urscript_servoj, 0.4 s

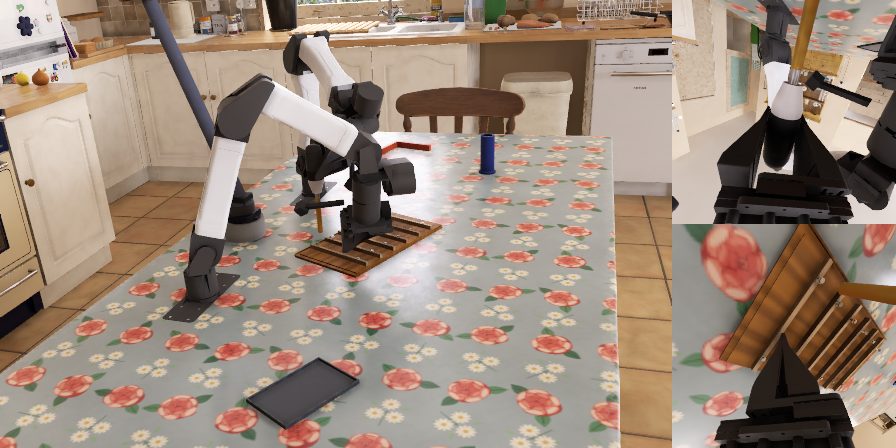R joints 29 20 105 55 68 2, 292 -94 791, -17 33 -93, -43 82 37, 0. L joints 44 -2 124 -3 20 -28, 220 -63 943, -43 -89 -17, 90 -44 1, 36. Camera 767 -1321 1389, -34 86 -38, 94 34 -7
servoj([0.5148, 0.3431, 1.8331, 0.9527, 1.1922, 0.0386]) # right
rq_move(255) # right
servoj([0.7612, -0.0313, 2.1563, -0.0504, 0.3524, -0.4847]) # left
rq_move(132) # left

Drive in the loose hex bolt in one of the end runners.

servoj([0.7637, -0.0253, 2.1646, -0.0643, 0.3532, -0.4823]) # left
rq_move(166) # left
